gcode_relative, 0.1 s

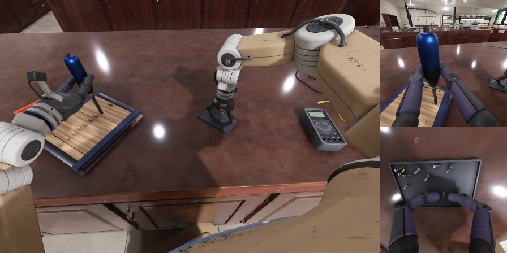R 456 -368 4, 1 0 -100, -94 -34 -1, 14, tips 0 -15 130, 0 15 130. L 580 19 265, 78 -62 -9, -62 -78 4, 23, tips 0 -6 151, 0 -45 156. Base. Head -28 50. Camera 96 -38 542, 56 -30 -77, -47 -88 0

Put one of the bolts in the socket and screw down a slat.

T1 G91 G1 X0.2 Y-0.1 Z-0.8 A0.0 B0.0 C0.0 S14.1
T2 G91 G1 X0.0 Y0.0 Z0.0 A0.0 B0.0 C0.0 S8.0
